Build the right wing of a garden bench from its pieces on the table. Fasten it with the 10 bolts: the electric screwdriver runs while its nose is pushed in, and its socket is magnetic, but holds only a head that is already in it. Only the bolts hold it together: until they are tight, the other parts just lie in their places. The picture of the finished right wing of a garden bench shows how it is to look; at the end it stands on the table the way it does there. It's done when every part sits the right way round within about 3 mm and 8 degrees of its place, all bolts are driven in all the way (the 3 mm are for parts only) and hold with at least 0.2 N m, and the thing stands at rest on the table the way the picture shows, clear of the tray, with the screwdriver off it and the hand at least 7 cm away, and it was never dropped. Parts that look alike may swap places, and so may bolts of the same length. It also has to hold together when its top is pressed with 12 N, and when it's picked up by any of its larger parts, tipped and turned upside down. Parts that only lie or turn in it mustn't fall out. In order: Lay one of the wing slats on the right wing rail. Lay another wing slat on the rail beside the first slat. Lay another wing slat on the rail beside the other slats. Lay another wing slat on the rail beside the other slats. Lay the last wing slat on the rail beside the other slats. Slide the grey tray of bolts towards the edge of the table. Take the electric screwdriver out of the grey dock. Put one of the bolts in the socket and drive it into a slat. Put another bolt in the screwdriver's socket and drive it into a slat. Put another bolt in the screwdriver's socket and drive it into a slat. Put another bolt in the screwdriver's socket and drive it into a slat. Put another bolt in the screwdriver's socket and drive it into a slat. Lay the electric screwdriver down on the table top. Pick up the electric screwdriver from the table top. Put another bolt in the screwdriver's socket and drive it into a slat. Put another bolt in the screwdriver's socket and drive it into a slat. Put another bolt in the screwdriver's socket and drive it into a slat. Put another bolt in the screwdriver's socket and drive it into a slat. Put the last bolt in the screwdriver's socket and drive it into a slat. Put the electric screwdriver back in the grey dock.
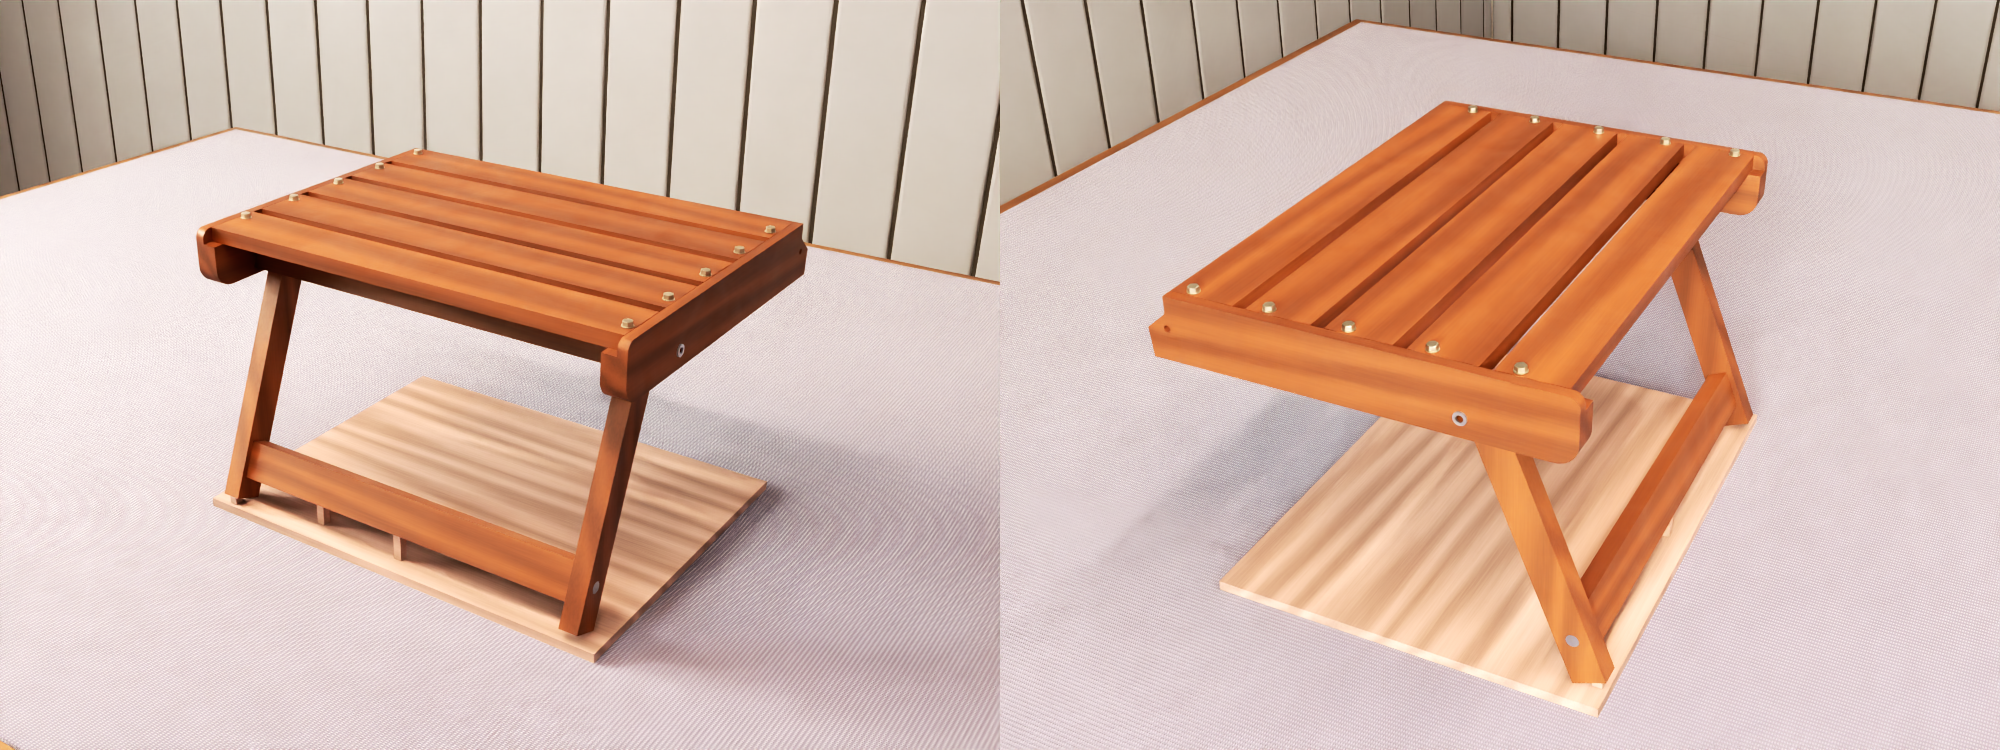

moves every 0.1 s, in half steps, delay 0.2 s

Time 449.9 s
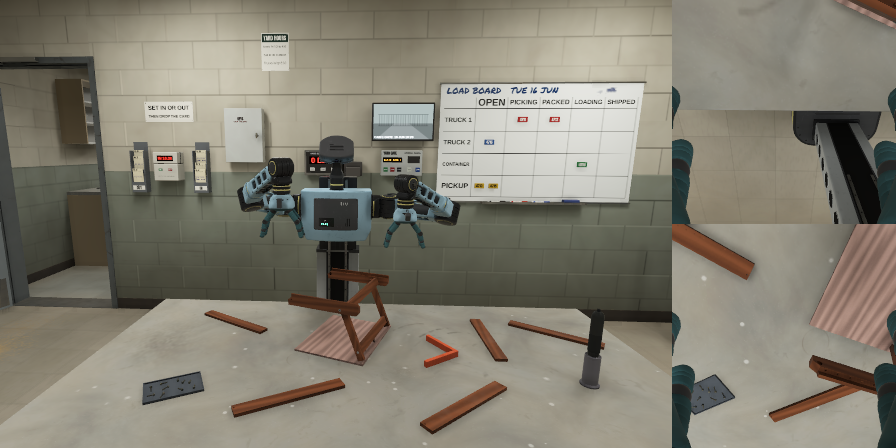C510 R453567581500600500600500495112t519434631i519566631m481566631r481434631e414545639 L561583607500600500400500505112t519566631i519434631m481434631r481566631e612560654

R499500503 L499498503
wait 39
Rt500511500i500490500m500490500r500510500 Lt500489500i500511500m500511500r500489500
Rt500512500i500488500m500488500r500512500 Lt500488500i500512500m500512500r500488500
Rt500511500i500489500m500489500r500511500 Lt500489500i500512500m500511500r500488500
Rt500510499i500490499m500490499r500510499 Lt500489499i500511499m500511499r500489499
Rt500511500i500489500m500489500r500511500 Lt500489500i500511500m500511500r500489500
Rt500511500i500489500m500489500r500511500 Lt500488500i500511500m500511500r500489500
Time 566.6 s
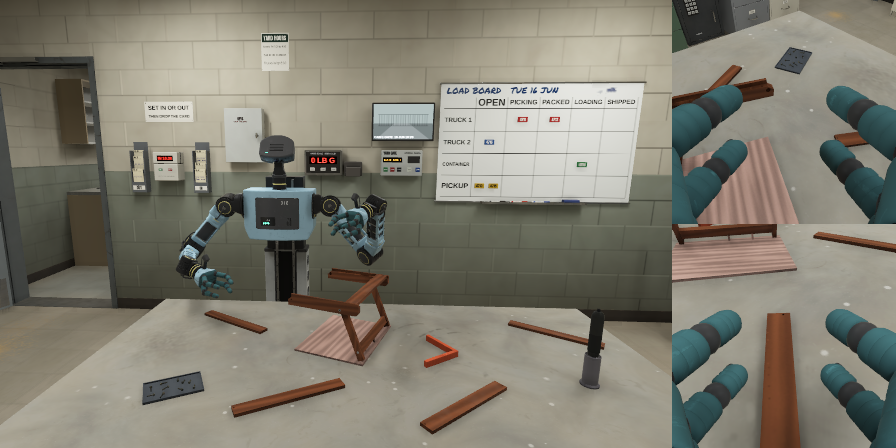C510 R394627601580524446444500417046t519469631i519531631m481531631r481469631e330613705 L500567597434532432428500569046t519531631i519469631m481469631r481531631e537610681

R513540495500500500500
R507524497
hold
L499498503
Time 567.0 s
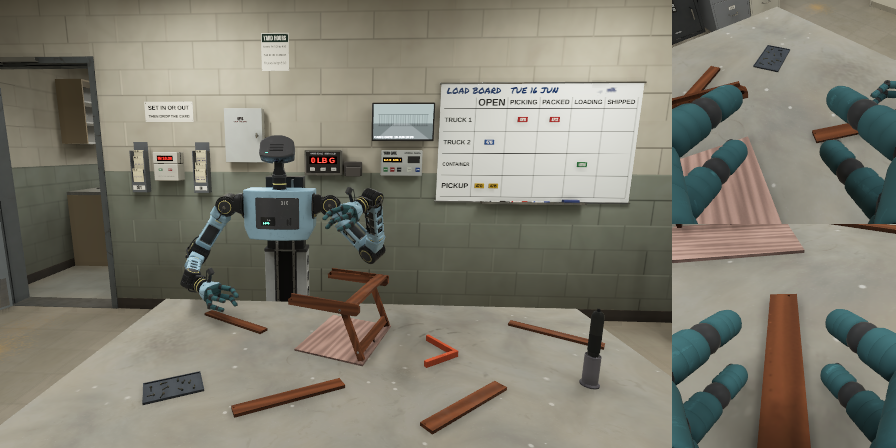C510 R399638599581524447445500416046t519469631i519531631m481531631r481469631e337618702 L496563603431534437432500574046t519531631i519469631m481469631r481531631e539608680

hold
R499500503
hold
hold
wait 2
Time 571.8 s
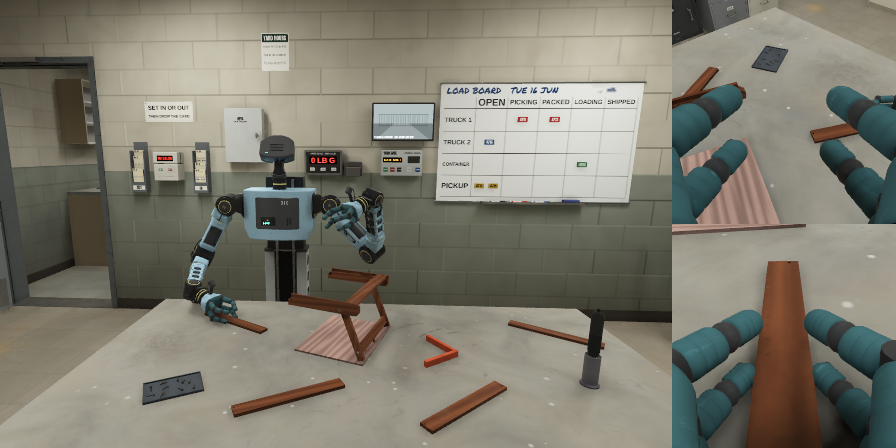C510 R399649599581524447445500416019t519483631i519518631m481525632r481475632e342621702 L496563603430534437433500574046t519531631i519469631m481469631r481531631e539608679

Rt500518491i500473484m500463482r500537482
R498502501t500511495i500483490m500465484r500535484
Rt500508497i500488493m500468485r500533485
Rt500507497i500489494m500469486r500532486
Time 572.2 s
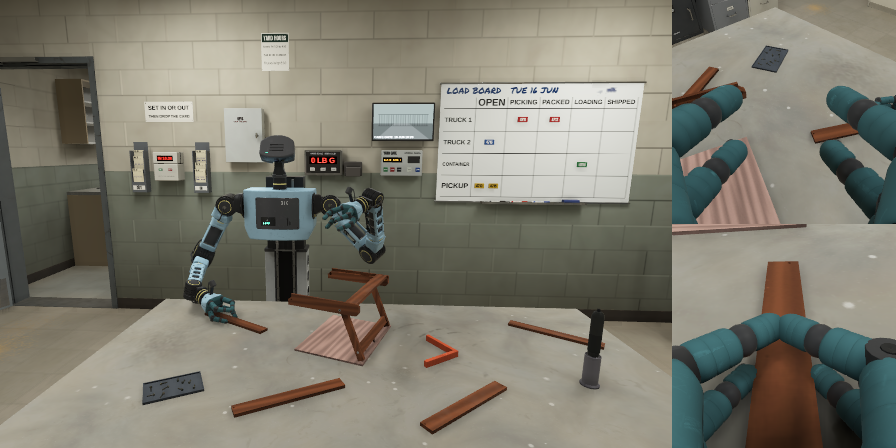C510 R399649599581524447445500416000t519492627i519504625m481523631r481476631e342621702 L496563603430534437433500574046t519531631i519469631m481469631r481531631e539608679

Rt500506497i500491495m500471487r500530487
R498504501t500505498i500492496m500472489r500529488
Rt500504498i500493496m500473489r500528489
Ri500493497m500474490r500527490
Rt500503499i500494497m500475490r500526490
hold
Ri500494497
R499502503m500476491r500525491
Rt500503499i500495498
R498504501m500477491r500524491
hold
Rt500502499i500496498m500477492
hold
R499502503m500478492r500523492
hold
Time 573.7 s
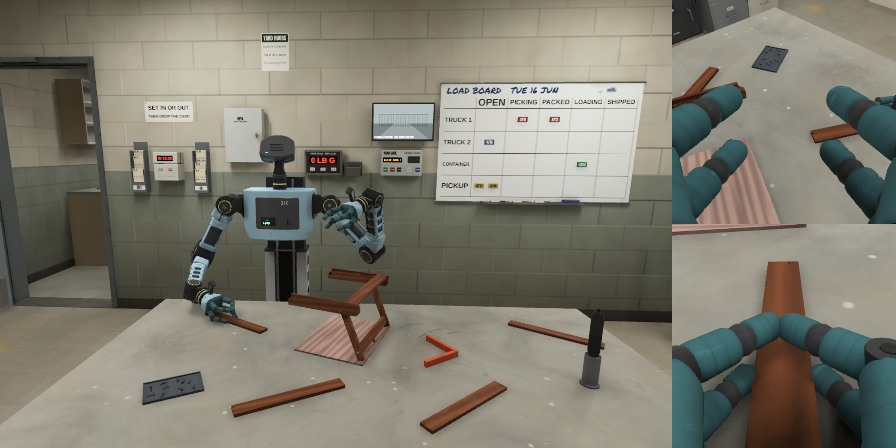C510 R399649599581524447445500416000t519492627i519504626m481523631r481476631e342621702 L496563603430534437433500574046t519531631i519469631m481469631r481531631e539608679

R498504501
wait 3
R498502501
hold
R499504503
hold
hold
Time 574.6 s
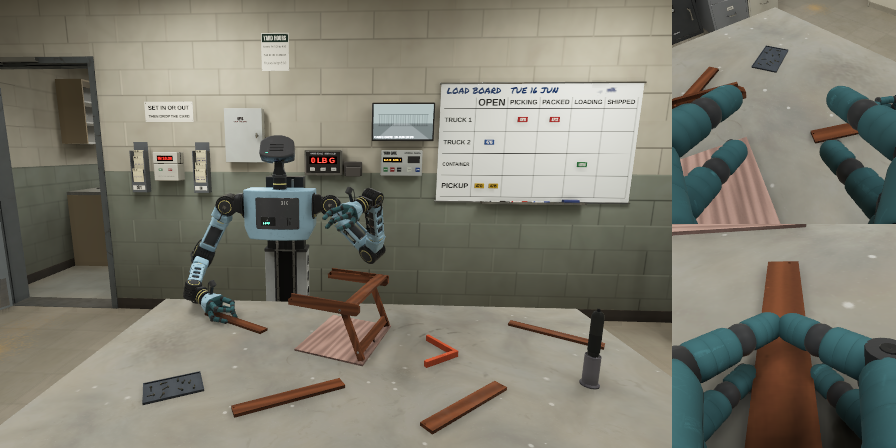C510 R399649599581524447445500416000t519492627i519504626m481523631r481476631e342621702 L496563603430534437433500574046t519531631i519469631m481469631r481531631e539608679

hold
hold
hold
hold
hold
R498502501
hold
R498504501
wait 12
Re571534514
hold
R499504503
hold
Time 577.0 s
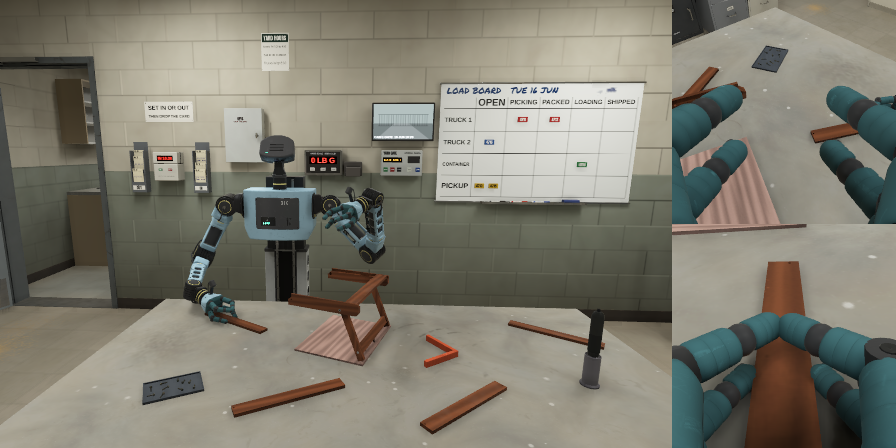C510 R399649599582524447446500416000t519492627i519504626m481523631r481476631e349624703 L495563603430534437433500574046t519531631i519469631m481469631r481531631e539608679

hold
hold
hold
hold
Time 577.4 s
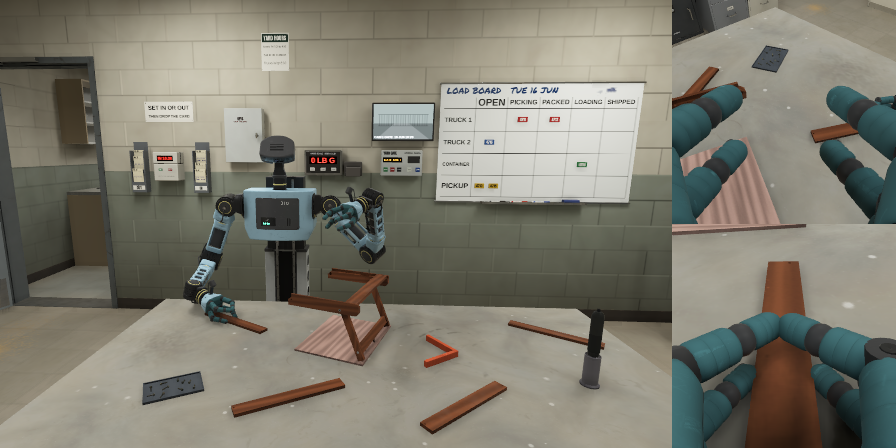C510 R399649599581524447445500416000t519492627i519504626m481523631r481476631e351625703 L496563603430534437433500574046t519531631i519469631m481469631r481531631e539608679

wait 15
R498502501
hold
R498500501
R499498503
R499496503
R499492503
R498486501
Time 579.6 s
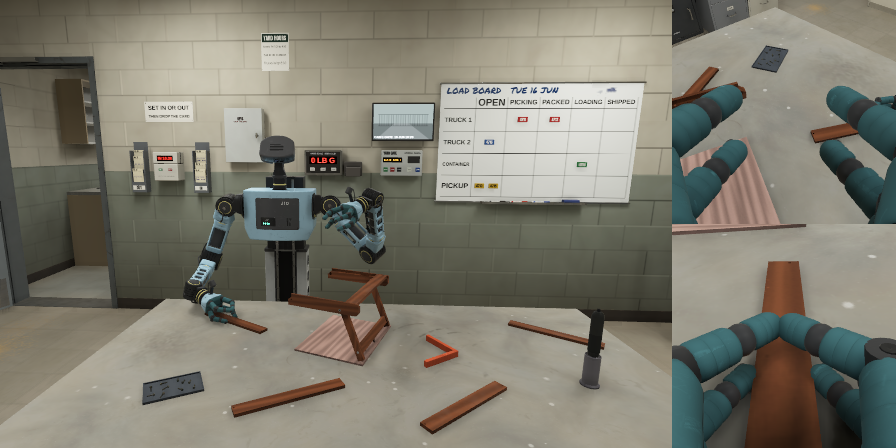C510 R399649599581524447445500416000t519492627i519504626m481523631r481476631e351625704 L496563603430534437433500574046t519531631i519469631m481469631r481531631e539608679

R499476503 L499498503
R498466501
R493452499498502501500
R484442492496508502500
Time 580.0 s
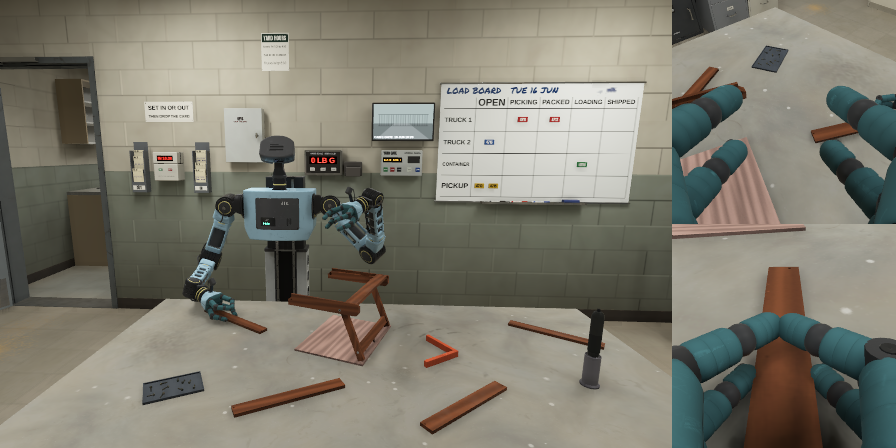C510 R399645599581525447445500416000t519492627i519504626m481523631r481476631e349624704 L496563603430534437433500574046t519531631i519469631m481469631r481531631e539608679

R469434483494514502500
R456428473490522502500
R441422462488528503500
R430420456485534506500
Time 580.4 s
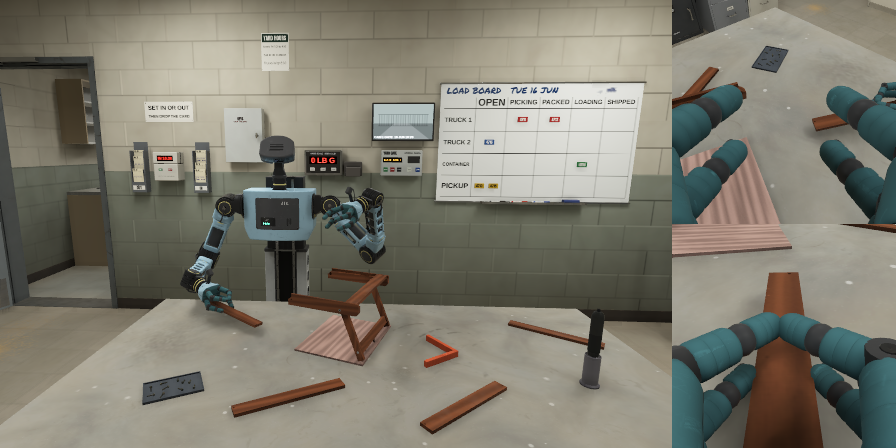C510 R396636597578525442441498419000t519492627i519504626m481523631r481476631e347623704 L496563603430534437433500574046t519531631i519469631m481469631r481531631e539608679

R425418449485536506500
R424420447483538507500
R424420447483538507500
R424420447483540507500
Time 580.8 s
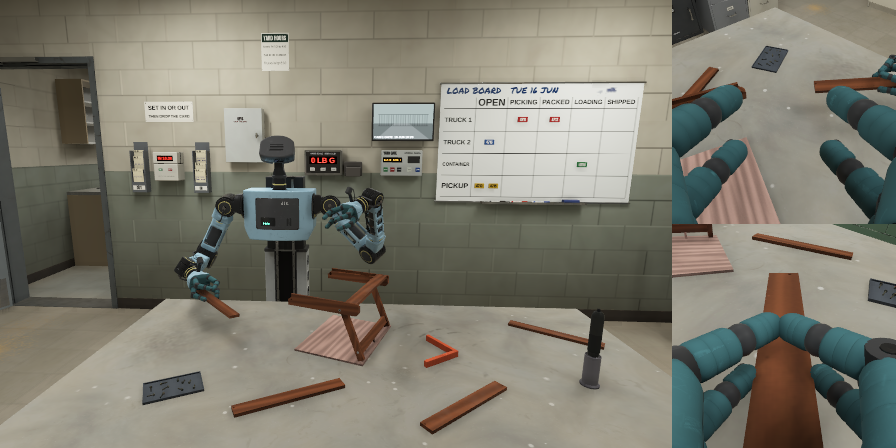C510 R382621587562522425425488435000t519492627i519504626m481523631r481476631e343622704 L495563603430534437433500574046t519531631i519469631m481469631r481531631e539608679

R424420447485540506500
R424418447485540506500
R424420447486540508500
R422420448486540508500
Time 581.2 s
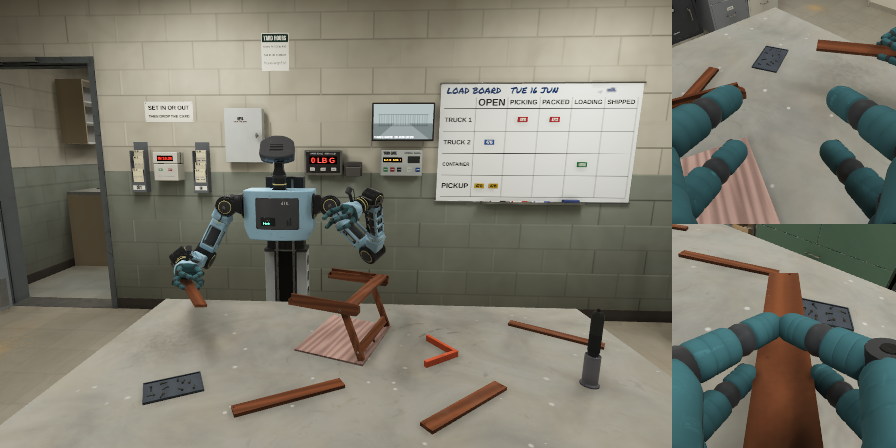C510 R371610579545518413414481452000t519492627i519504626m481523631r481476631e343622701 L495563603430534437433500574046t519531631i519469631m481469631r481531631e539608679

R422420448486540508500
R422418448488540507500
R424420447488540507500
R426420447489540509500
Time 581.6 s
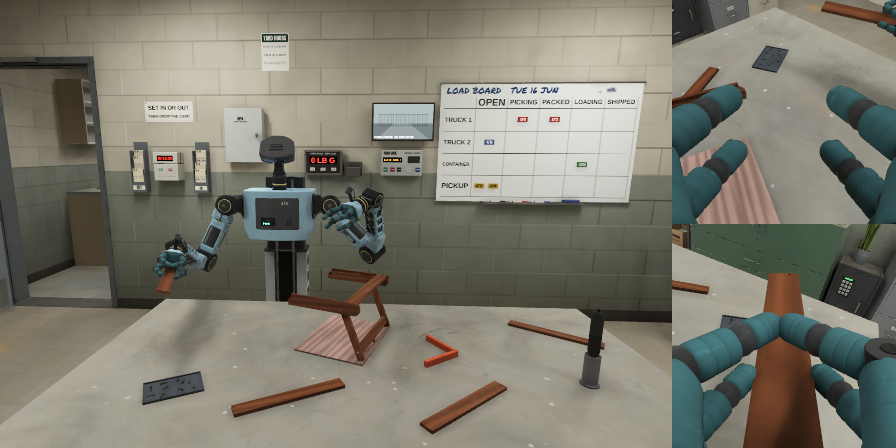C510 R356594568521511403407473477000t519492627i519504626m481523631r481476631e348622689 L495563603430534437433500574046t519531631i519469631m481469631r481531631e539608679

R426420447489540509500
R428420446489540509500
R432426451490538508500
R441436457492534508500
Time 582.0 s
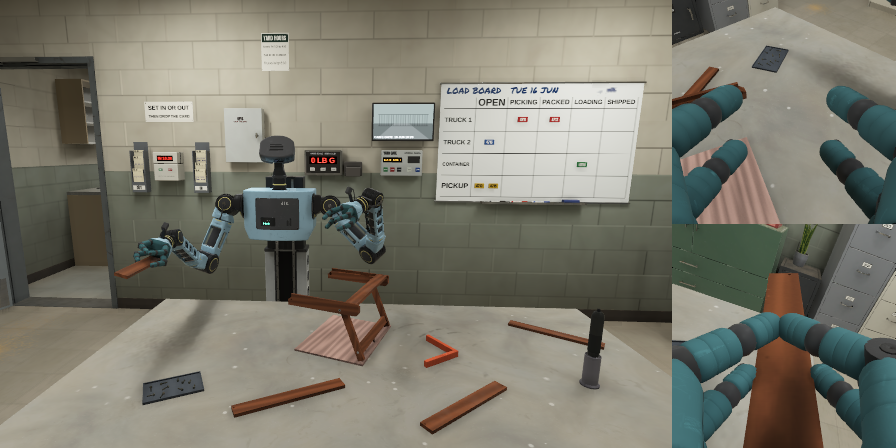C510 R342580558498505400405468500000t519492627i519504626m481523631r481476631e354620676 L495563603430534437433500574046t519531631i519469631m481469631r481531631e539608679

R455452469493526505500
R470466480495518504500
R483482490
hold
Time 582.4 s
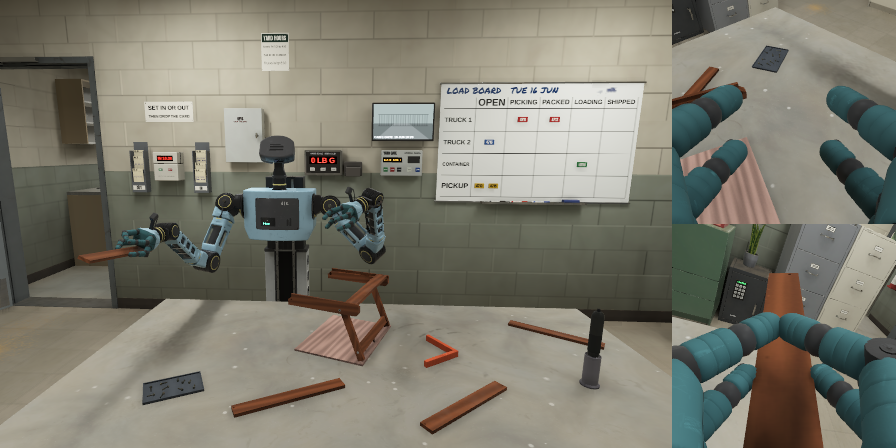C510 R333571552482501402408465517000t519492627i519504626m481523631r481476631e358616666 L496563603430534437433500574046t519531631i519469631m481469631r481531631e539608679

R497498499500502500500
hold
hold
R499498503
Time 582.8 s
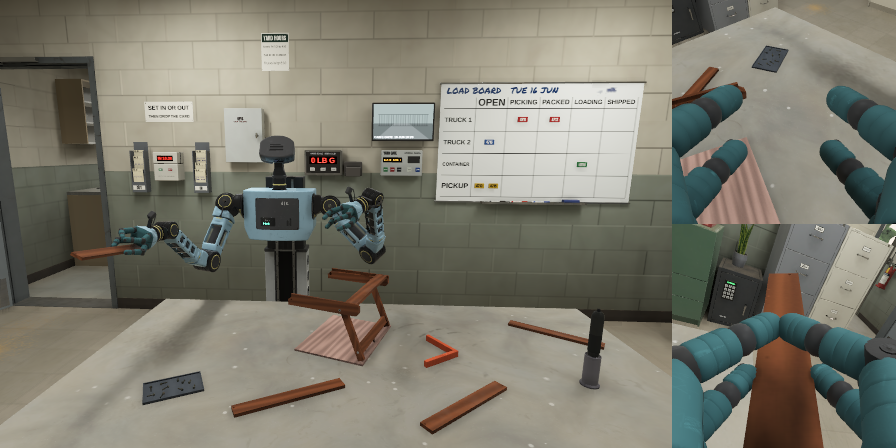C510 R332570551480500402408464519000t519492627i519504626m481523631r481476631e359615664 L495563603430534437433500574046t519531631i519469631m481469631r481531631e539608679

hold
B500502500
B499505499
B499510498
B498515497
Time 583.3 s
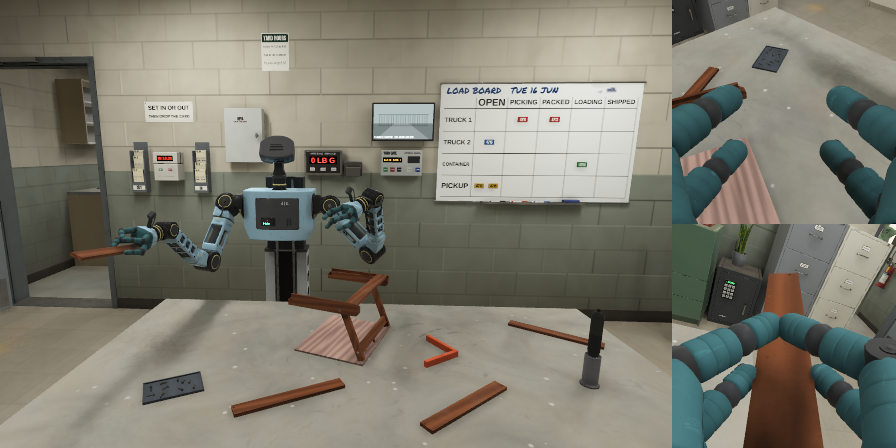C510 R333570551479500402408465519000t519492627i519504626m481523631r481476631e360615664 L496563603430534437433500574046t519531631i519469631m481469631r481531631e540608679

B497521497
B497525496
B496530495
B496534494
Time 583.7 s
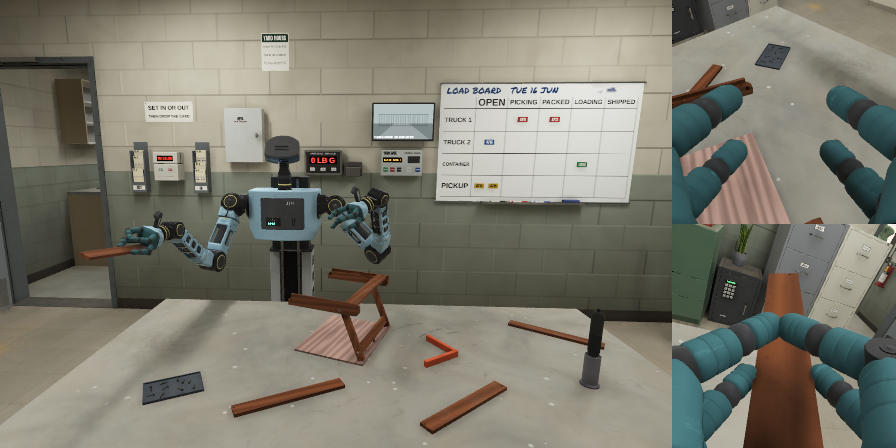C510 R340570553479500402409465520000t519492627i519504626m481523631r481476631e368615666 L503563603430534438434500575046t519531631i519469631m481469631r481531631e548608679

B495538493
B495542493
B494547492
B494550492
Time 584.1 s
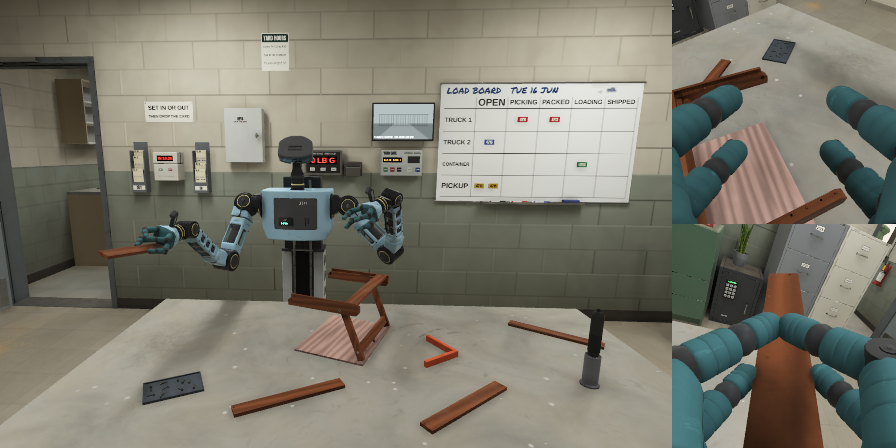C510 R353570556477500403409465522000t519492627i519504626m481523631r481476631e383615668 L518563602428534439435500576046t519531631i519469631m481469631r481531631e564608678

B493553491
B493557490
B493560490
B493562490
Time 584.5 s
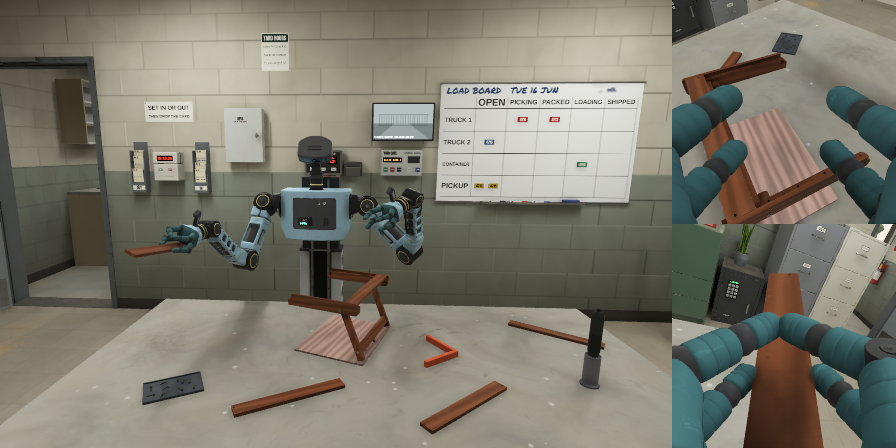C510 R372570560474500403410465524000t519492627i519504626m481523631r481476631e406615671 L538563602427534441437500578046t519531631i519469631m481469631r481531631e586608676

B492564489
B492566488
B492568488
B492570489
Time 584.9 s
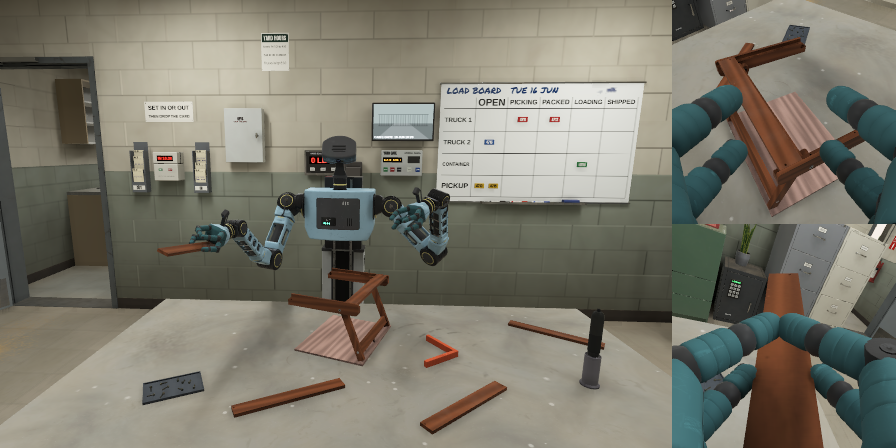C510 R395570563471500404411464527000t519492627i519504626m481523631r481476631e432615674 L562563600425534444440500580046t519531631i519469631m481469631r481531631e612608672

B491571489
B491571488
B491571487
B492571488
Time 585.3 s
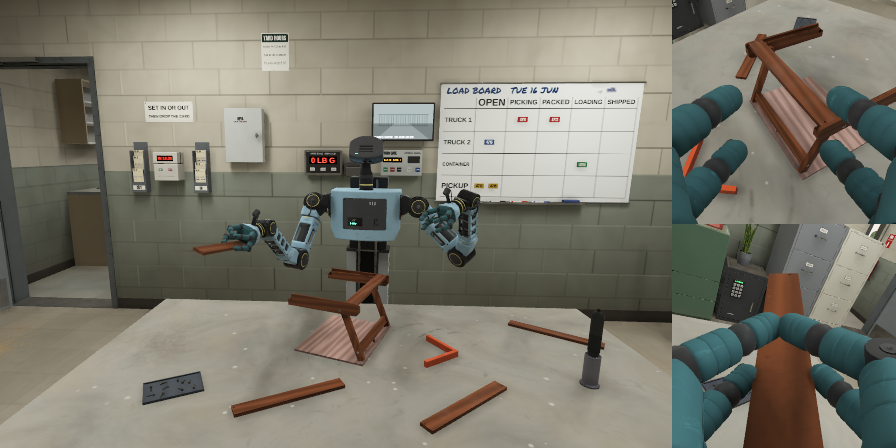C510 R418570566468500405412464530000t519492627i519504626m481523631r481476631e454615675 L586563597423534446442500582046t519531631i519469631m481469631r481531631e635608669

B492571488
B492570488
B491569488
B492567489
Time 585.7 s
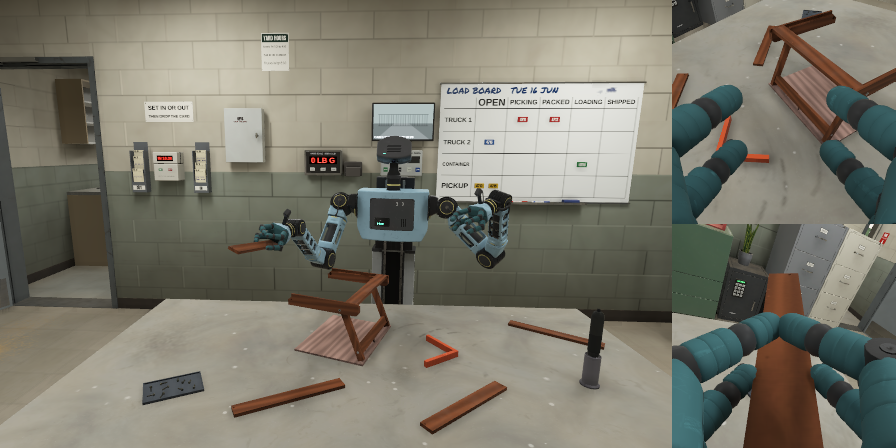C510 R447570569464500407413464534000t519492627i519504626m481523631r481476631e491615676 L616563593421534449446500584046t519531631i519469631m481469631r481531631e671608662

B492565489
B492563489
B493561490
B493559490
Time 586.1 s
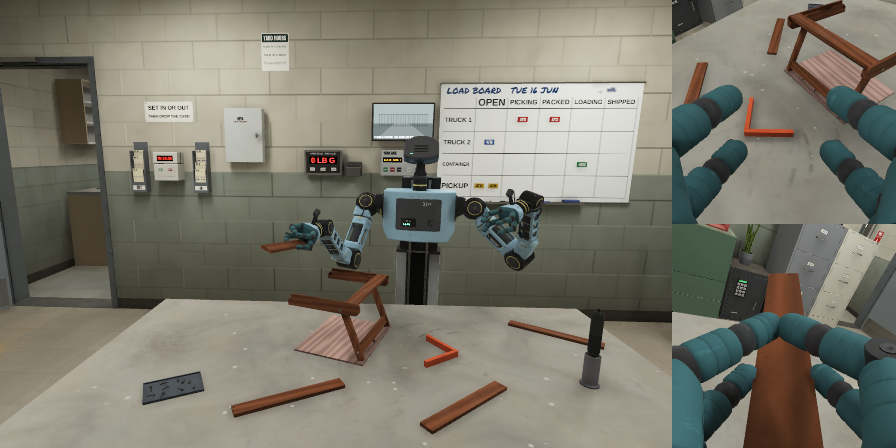C510 R471570570461500408414464537000t519492627i519504626m481523631r481476631e519615676 L641563589419534452449500586046t519531631i519469631m481469631r481531631e698608655

B493556490
B493552491
B494548492
B495545493
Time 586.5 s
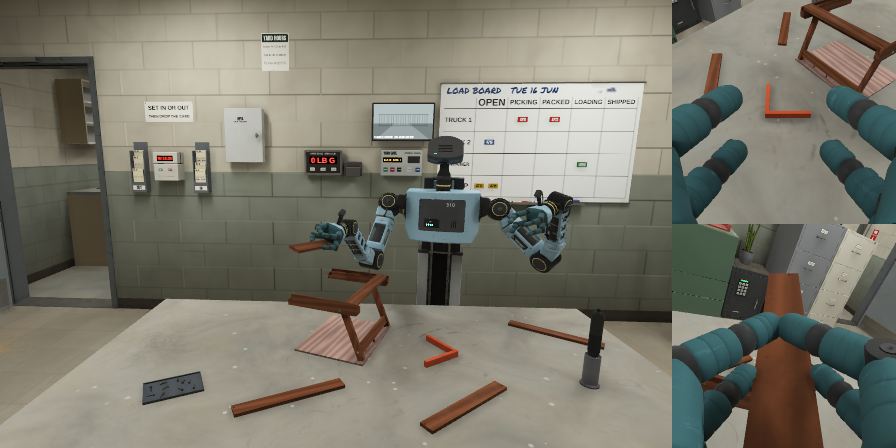C510 R491570571458500409415464539000t519492627i519504626m481523631r481476631e543615675 L662563584418534454451500587046t519531631i519469631m481469631r481531631e721608649

B495541493
B495537494
B496532494
B497527495
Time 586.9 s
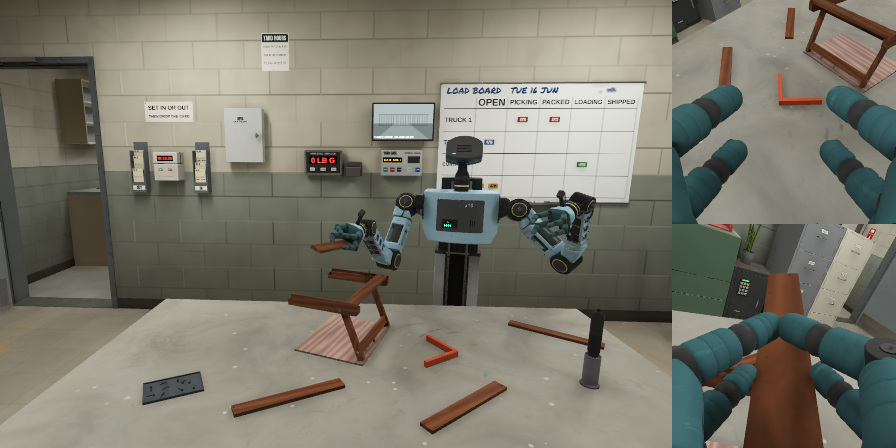C510 R507570571456500410416464541000t519492627i519504626m481523631r481476631e560615674 L677563580417534456453499588046t519531631i519469631m481469631r481531631e738608644

B497523496
B497519497
B498513498
B499508499
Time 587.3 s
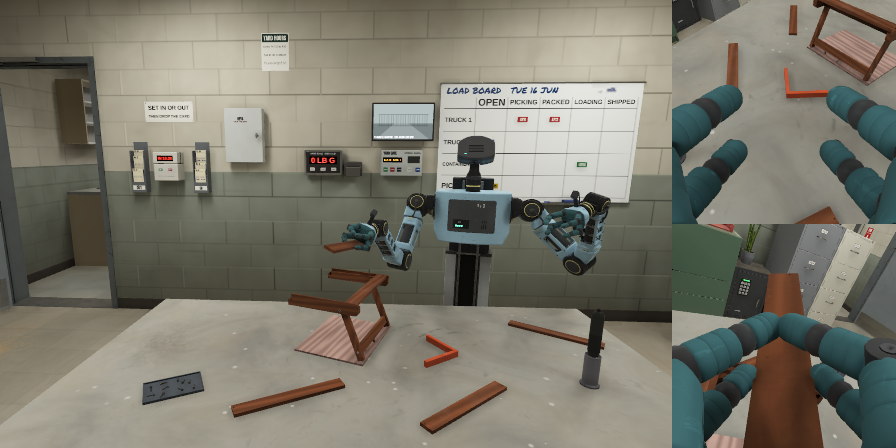C510 R515570571455500411417464542000t519492627i519504626m481523631r481476631e570615673 L686563578416534457454500589046t519531631i519469631m481469631r481531631e747608641

hold
hold
hold
hold
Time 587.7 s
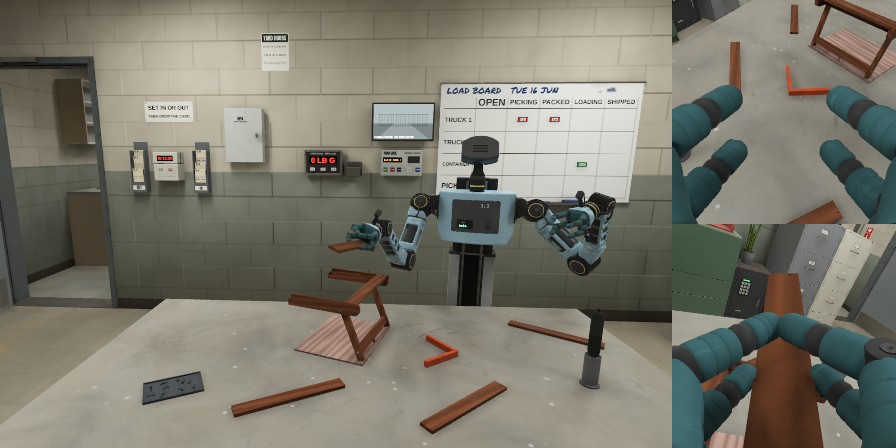C510 R517570571455500411417464542000t519492627i519504626m481523631r481476631e572615673 L688563578416534457454500589046t519531631i519469631m481469631r481531631e749608641

hold
hold
hold
hold
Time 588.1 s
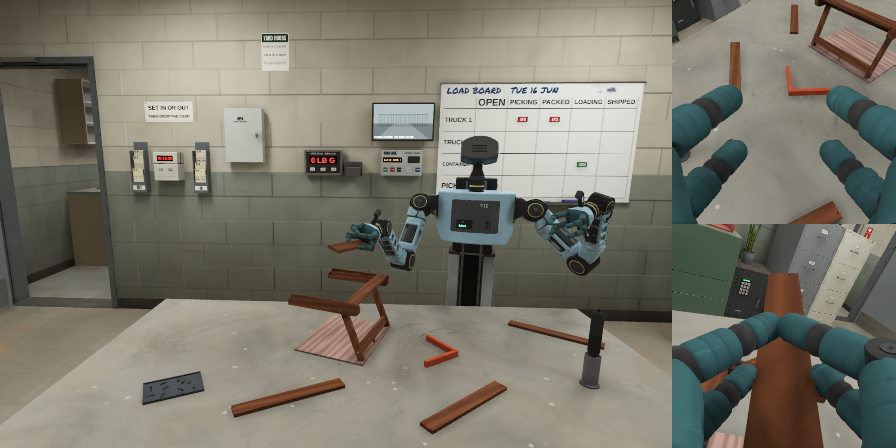C510 R517570571455500411417464542000t519492627i519504626m481523631r481476631e572615673 L688563578416534457454500589046t519531631i519469631m481469631r481531631e749608641

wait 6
R499502503 L499502503
R501512502e499514498 L499512503e500514500
R501530502e499532498 L501530502e499530498
R501548502e499550498 L501548502e501550497
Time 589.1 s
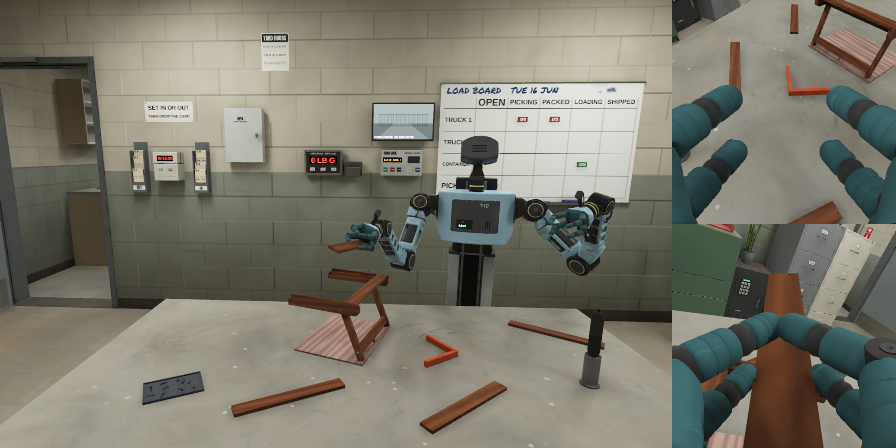C510 R517571571455500411417464542000t519492627i519504626m481523631r481476631e572616673 L687563578416534457454500589046t519531631i519469631m481469631r481531631e749608641

R499560503e499562498 L501562502e501562497
R499566503e499570498 L499566503e501568497
R500564504e498568496 L500564504e503568497
R501554502e498562494 L500554504e504558494
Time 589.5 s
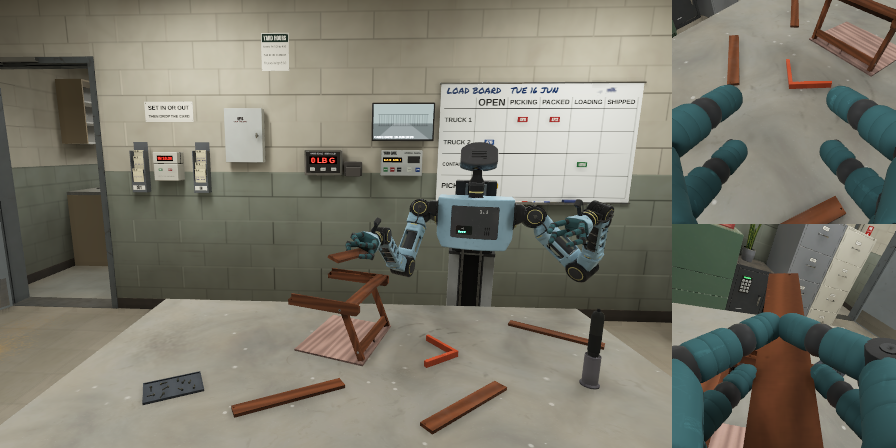C510 R517581571455500411417464542000t519492627i519504626m481523631r481476631e572625674 L687573578416534457454500589046t519531631i519469631m481469631r481531631e749618641

R501536502e498546494 L501538502e506542493
R501518502
L501506502
hold
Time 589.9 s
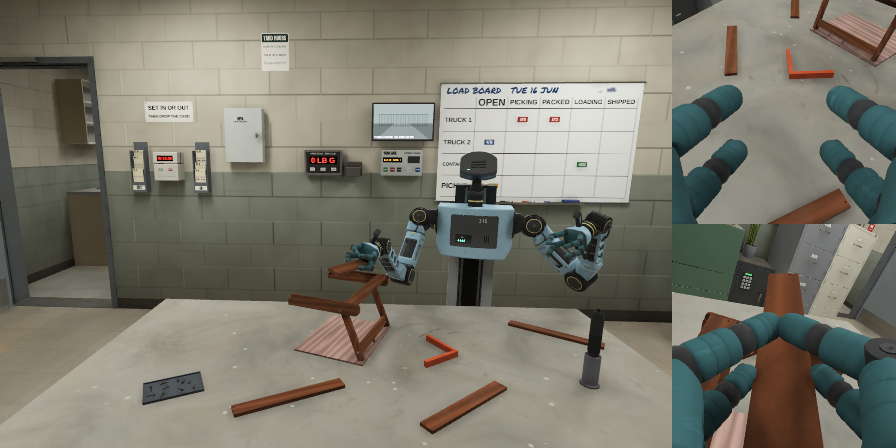C510 R517588571455500411417464542000t519492627i519504626m481523631r481476631e572632673 L687580578416534457454500589046t519531631i519469631m481469631r481531631e749625641

hold
hold
hold
hold
hold
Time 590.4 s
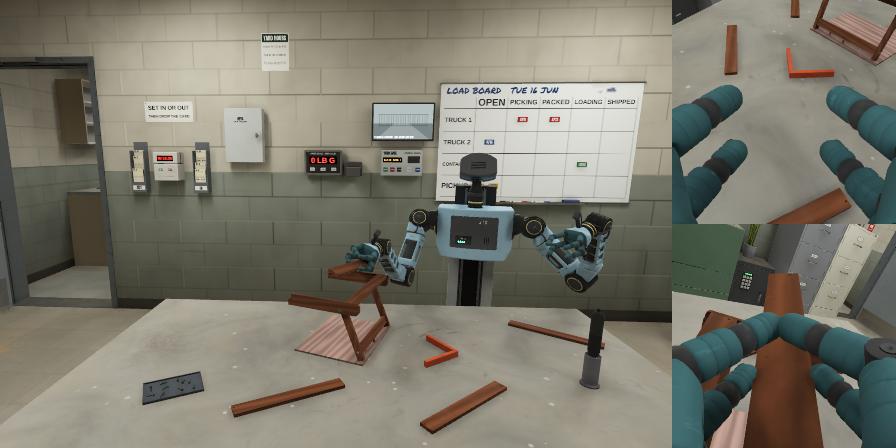C510 R517588571455500411417464542000t519492627i519504626m481523631r481476631e572634673 L688581578416534457454500589046t519531631i519469631m481469631r481531631e749626641

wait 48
R499498503499500498500
R499498503498500496500
R499498503498498490500
R499498503497498482500
R499498503496498474500
R499496503495498467500
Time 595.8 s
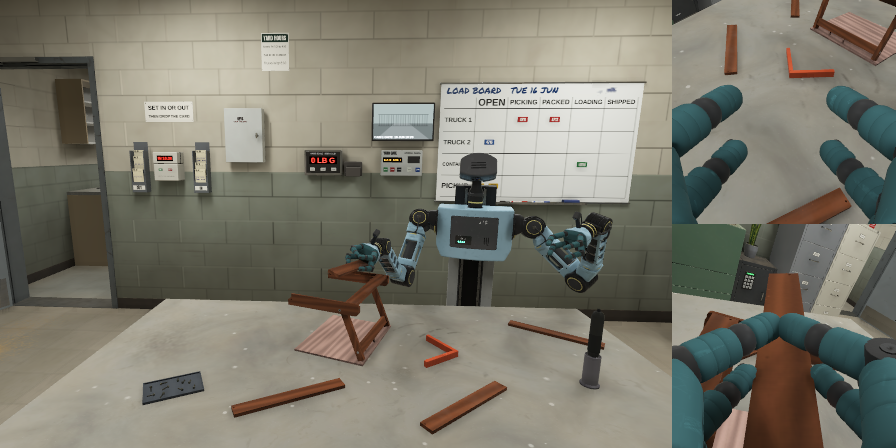C510 R517588571455502411415469542000t519492627i519504626m481523631r481476631e572633673 L688581578416534457454500589046t519531631i519469631m481469631r481531631e749626641

R499496503493496462500
R497496503494496459500
R497496503493498457500
R497496503493498457500
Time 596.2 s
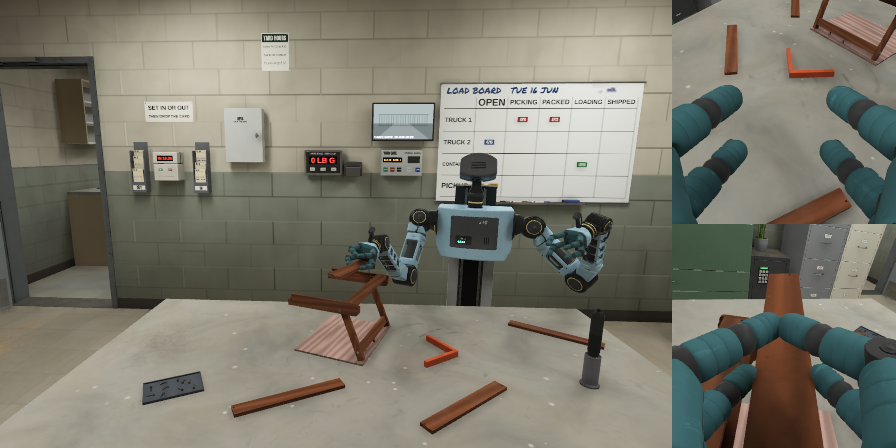C510 R516588571458507410410486541000t519492627i519504626m481523631r481476631e574632670 L688581578416534457454500589046t519531631i519469631m481469631r481531631e749626641

R498498501494500459500
R498502501495500461500
R499506503496500465500
R497516503497500471500
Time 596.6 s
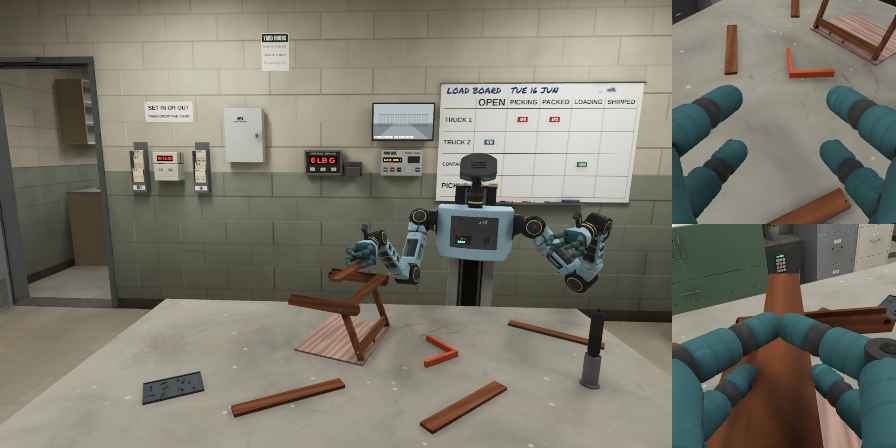C510 R516588571462515409409513540000t519492627i519504626m481523631r481476631e577629664 L688581578416534457454500589046t519531631i519469631m481469631r481531631e749626641

R497522503498500479500
R499528503497500488500
R500528504
R500522504499500498500
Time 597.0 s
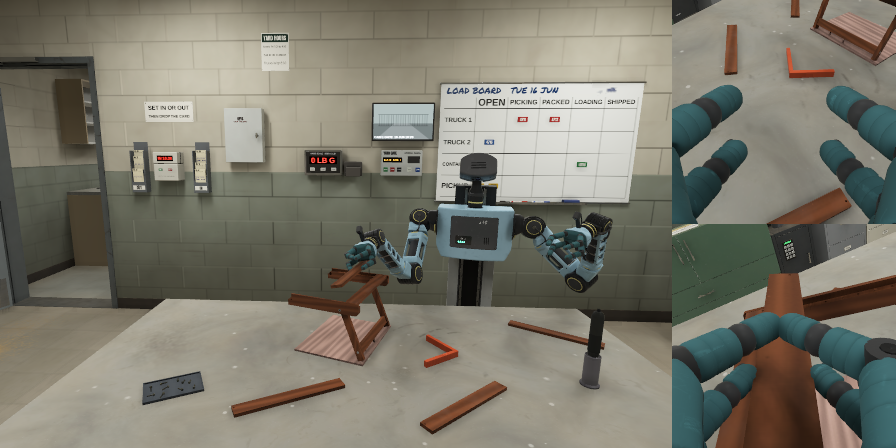C510 R515592571464518408412527540000t519492627i519504626m481523631r481476631e578629663 L688581578416534457454500589046t519531631i519469631m481469631r481531631e749626641

R499516503
hold
hold
hold
